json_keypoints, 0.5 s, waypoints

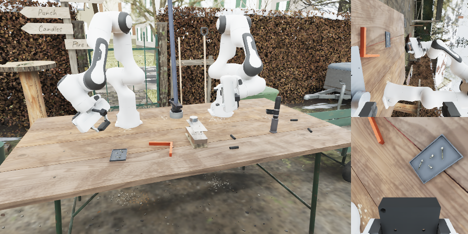R 398 -521 148, 0 52 -85, 65 -65 -40, 58. L 479 82 269, 0 -98 -18, 0 -18 98, 76. Camera 1521 -467 575, -90 27 -34, 29 96 0
{"right": {"points": [398.1, -584.3, 250.5, 373.0, -496.3, 163.7, 423.5, -546.6, 132.9]}, "left": {"points": [479.4, 199.6, 290.6, 479.2, 73.0, 316.5, 479.3, 90.1, 222.0]}}

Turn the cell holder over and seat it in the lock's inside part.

{"right": {"points": [435.1, -439.9, 266.8, 403.6, -331.0, 212.5, 468.1, -353.1, 182.1]}, "left": {"points": [459.0, 187.9, 250.5, 458.9, 67.7, 297.8, 459.0, 68.2, 201.8]}}
